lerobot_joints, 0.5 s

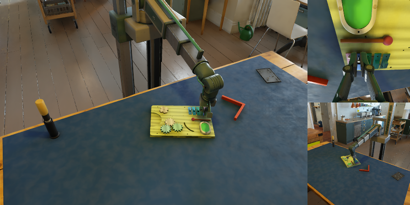R joints 2 77 120 119 5 -88 -154, 688 -1 43, -19 10 -98, -48 -88 0, 6. Torso joints 693. Base. Camera 1313 -603 872, -66 33 -67, 45 89 0
{"j1.pos": 2.0, "j2.pos": 76.9, "j3.pos": 119.9, "j4.pos": 119.4, "j5.pos": 5.5, "j6.pos": -87.9, "j7.pos": -154.0, "grip.pos": 6, "t1.pos": 693.5, "forward.pos": 0.0, "left.pos": 0.0, "turn_left.pos": 0.0}

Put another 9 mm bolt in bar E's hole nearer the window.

{"j1.pos": 1.8, "j2.pos": 76.6, "j3.pos": 120.0, "j4.pos": 119.4, "j5.pos": 5.0, "j6.pos": -87.3, "j7.pos": -153.7, "grip.pos": 4, "t1.pos": 693.5, "forward.pos": 0.0, "left.pos": 0.0, "turn_left.pos": 0.0}
